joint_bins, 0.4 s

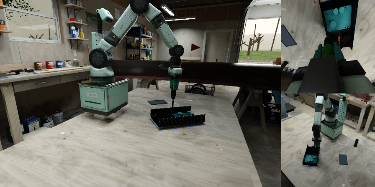R joints -15 33 12 111 -11 37 -5, 410 153 204, 0 0 -100, 63 -77 0, 36. Camera 613 -800 418, -40 88 -26, 91 42 1

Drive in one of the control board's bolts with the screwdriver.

128 129 128 128 128 126 128 2
